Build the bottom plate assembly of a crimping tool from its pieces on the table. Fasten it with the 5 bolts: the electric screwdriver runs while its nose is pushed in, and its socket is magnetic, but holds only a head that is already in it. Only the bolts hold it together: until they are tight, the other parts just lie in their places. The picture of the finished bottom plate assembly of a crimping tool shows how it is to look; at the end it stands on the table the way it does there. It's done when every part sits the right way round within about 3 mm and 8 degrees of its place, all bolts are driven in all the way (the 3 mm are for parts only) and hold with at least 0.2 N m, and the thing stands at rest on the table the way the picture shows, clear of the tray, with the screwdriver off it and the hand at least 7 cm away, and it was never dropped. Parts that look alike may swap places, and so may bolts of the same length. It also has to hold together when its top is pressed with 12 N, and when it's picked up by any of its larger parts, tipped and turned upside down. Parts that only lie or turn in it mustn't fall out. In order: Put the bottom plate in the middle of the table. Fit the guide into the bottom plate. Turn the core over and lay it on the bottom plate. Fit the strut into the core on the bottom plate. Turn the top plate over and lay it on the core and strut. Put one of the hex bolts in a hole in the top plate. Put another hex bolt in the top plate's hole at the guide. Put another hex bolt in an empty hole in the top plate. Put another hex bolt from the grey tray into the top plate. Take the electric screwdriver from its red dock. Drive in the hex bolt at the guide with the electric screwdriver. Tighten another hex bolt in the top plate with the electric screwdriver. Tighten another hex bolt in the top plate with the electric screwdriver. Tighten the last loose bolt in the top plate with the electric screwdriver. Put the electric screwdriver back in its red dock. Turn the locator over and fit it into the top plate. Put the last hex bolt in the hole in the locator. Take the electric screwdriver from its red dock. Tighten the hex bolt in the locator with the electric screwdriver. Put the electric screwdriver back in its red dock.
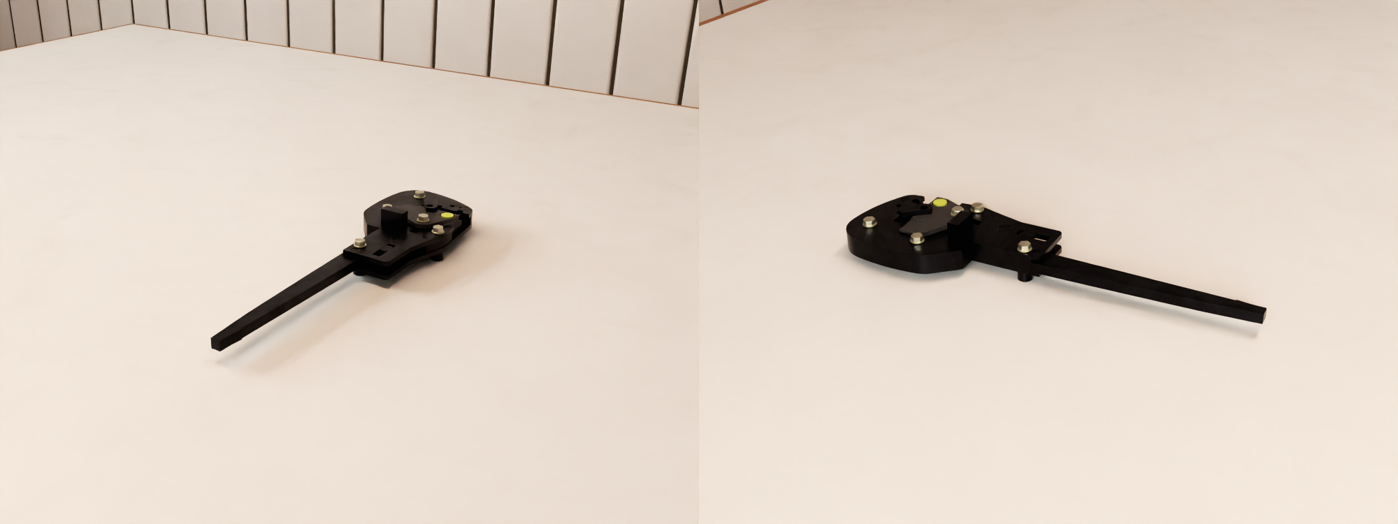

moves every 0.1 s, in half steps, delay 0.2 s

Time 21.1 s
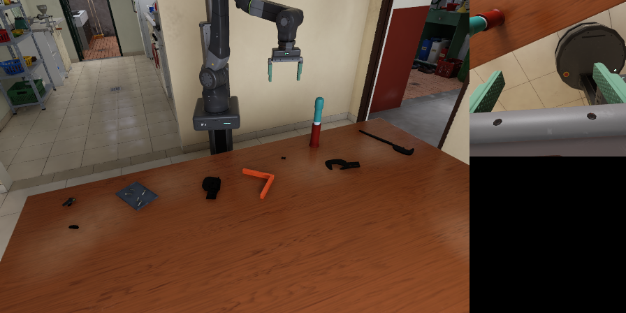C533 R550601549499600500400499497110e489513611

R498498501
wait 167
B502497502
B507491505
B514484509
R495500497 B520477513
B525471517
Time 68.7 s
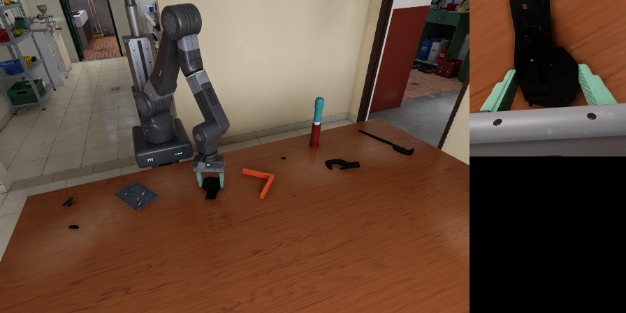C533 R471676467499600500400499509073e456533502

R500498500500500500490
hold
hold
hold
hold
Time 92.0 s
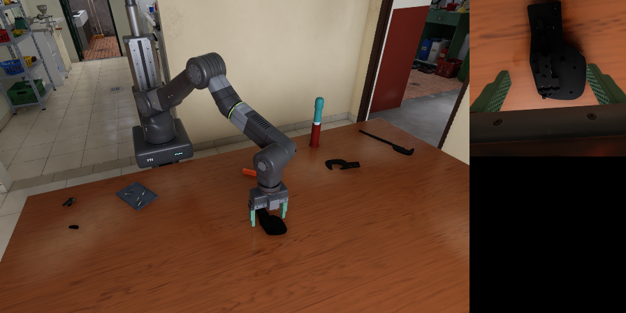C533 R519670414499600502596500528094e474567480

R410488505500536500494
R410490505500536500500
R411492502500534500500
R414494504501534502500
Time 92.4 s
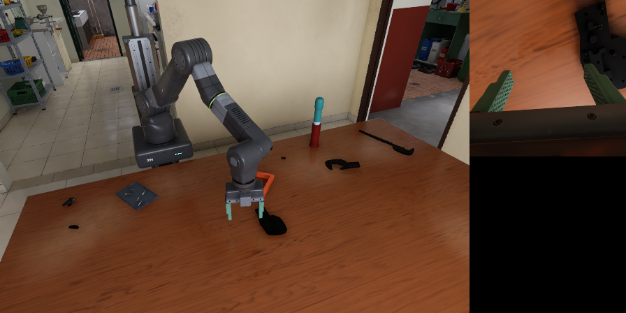C533 R500667415500600502600500502088e465556481

R412494504501536502494
R410496505500536500500
R410496505500536500500
R410496505501536502500
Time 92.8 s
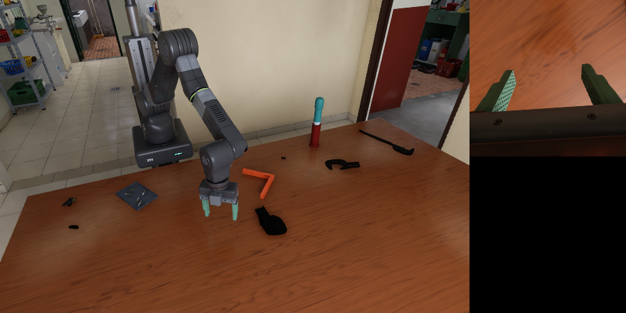C533 R481666416500600502597501474082e455548480

R408496507501534502495
R410496507498534501500
R412496504498536501497
R412496504501536502500
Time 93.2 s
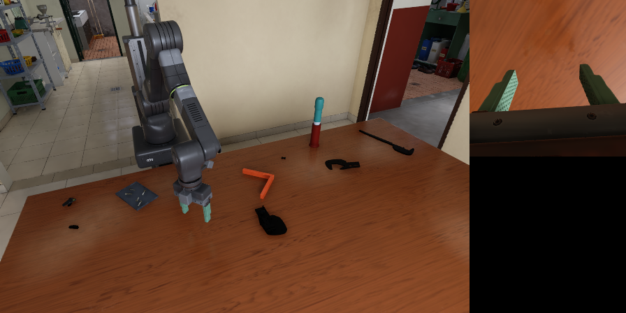C533 R461665417500600502586501449077e444542480

R410498507501536502497
R410500507500536500500
R412502504500534500497
R413502502501534502500
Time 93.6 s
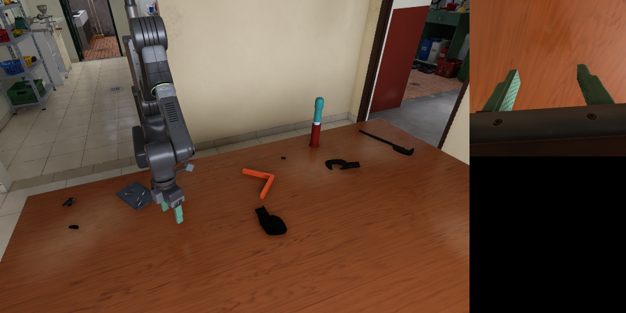C533 R441665417500600501568501427071e434538479

R413498502501536502500
R413496502500536500500
R412498504500536500496
R412502504501536502500
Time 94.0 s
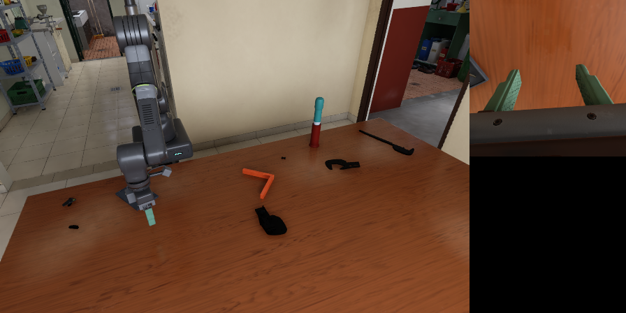C533 R422665417500600502546501411068e424537478

R414502504501534502500
R416500503498534501500
R416498505498536501497
R415498507501536502507
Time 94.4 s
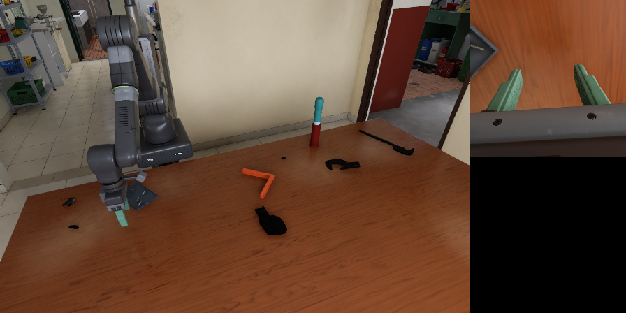C533 R402666418501600502520501402064e414536476

R410500507501534502500
R410500505500534500500
R412498506500536500500
R412496506501536502500
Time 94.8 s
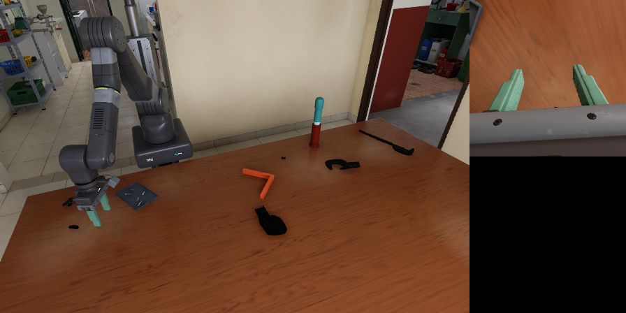C533 R383666419501600501493501400061e403536475

R414496504501536502500
R420496504500532500500
R428496504498528501500
R447496505499522502500
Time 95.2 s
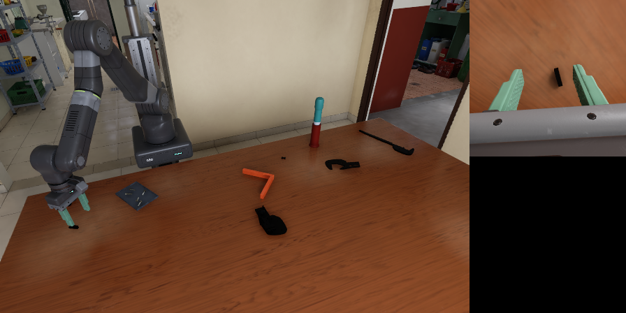C533 R363666419501600502466502406061e392538475

R468498503501514502500
R484498502
R495498504500502500500
hold
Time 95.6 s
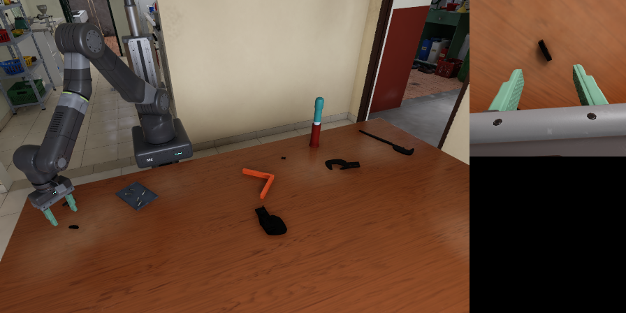C533 R353665420501600501453501412061e385540475

hold
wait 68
R501498502500502500500
R501500504500506500503
R501502504500514500500
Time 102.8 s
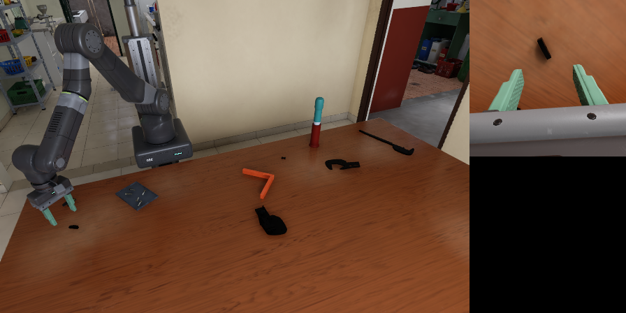C533 R352665420501600501452501412061e385540475

R503502503500522500497
R503502503498528501500
R503504503498532501492
R505504503500534500500
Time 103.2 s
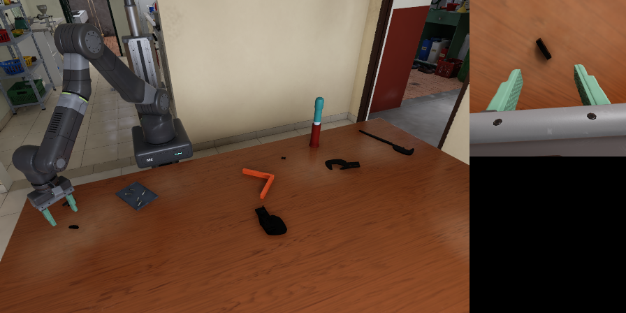C533 R353666420501600501443502418064e385540474

R505504503500534500500
R505504503500534500500
R505504503500536500496
R504504501500536500500
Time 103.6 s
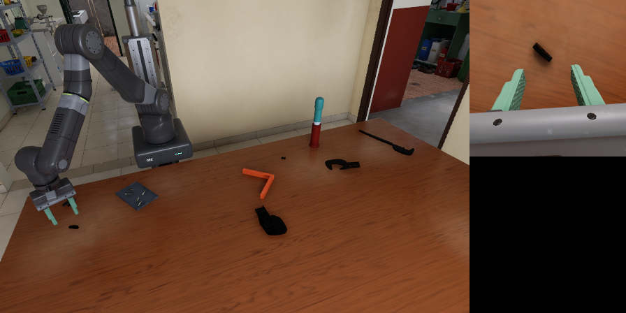C533 R353667420501600501424501435056e385540474

R504504501500534500500
R505504503500534500500
R505506505500534500497
R505504503500534500507
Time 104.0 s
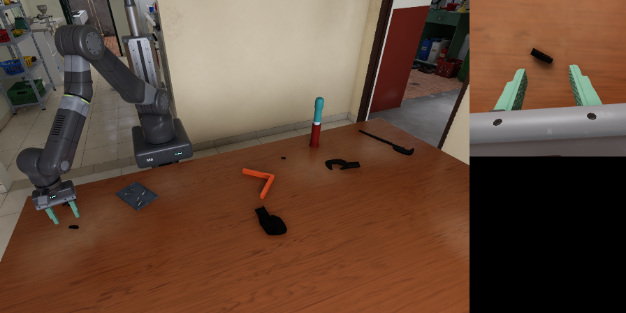C533 R354668420501600501409501458052e385541473

R505504503500534500500
R505504503500534500500
R503504503500534500500
R503504503500532500500
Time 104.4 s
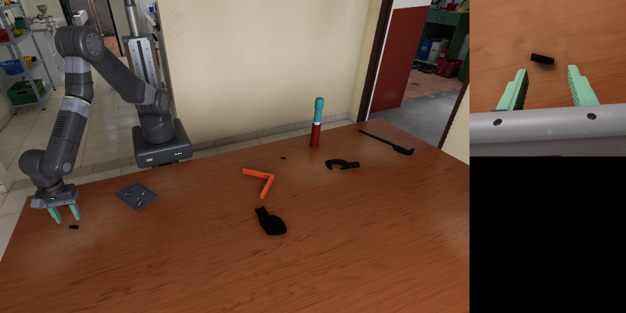C533 R355670420501600501401501483049e386541473

R505502503500528500500
R504500501498520501500
R502500501498514501500
hold
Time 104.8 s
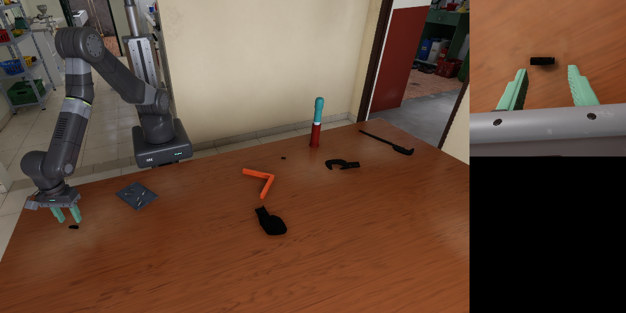C533 R355671421501600501400501508049e386542472

hold
hold
hold
hold
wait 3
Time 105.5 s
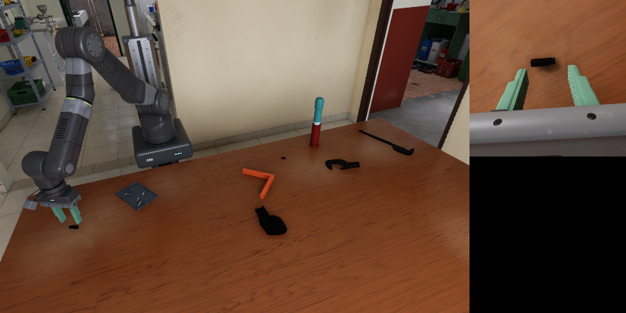C533 R356671420500600500401500514049e386542472

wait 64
R502502501
R504506501
R506508500
R508508500
R506508498
R502508499
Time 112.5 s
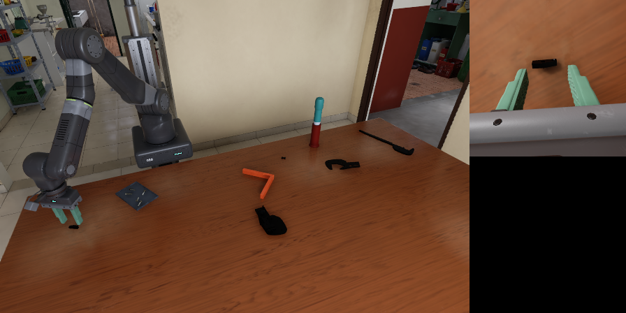C533 R356673420500600500401500514049e386543471

R501508502
R501508504
R501506504
R501504504
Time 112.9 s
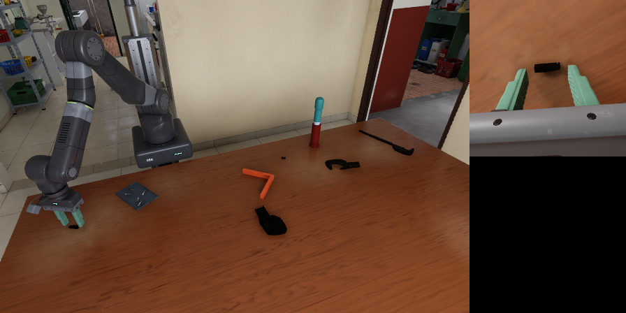C533 R357675420500600501401500514049e386544470

R501504504
R501504502
R502502501
R502502501
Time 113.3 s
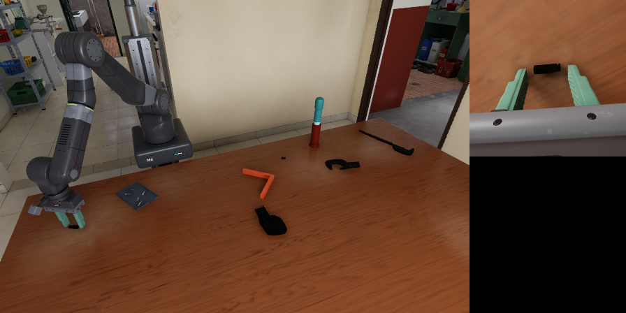C533 R357677420500600500401500514049e386545469

R501502502
R501502502
R501498502
hold
hold
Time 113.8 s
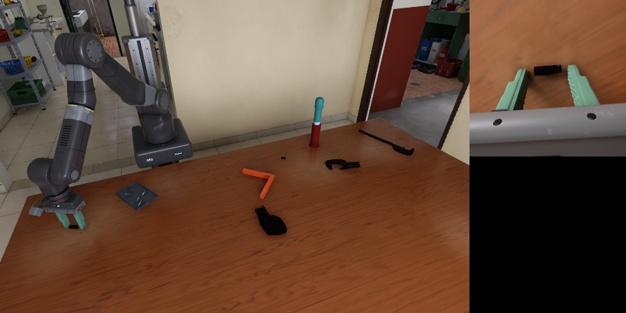C533 R357677420500600500401500514049e386545469

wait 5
R501498502500500500497
R501496502
hold
R501498502500500500497
hold
R501498502500500500497
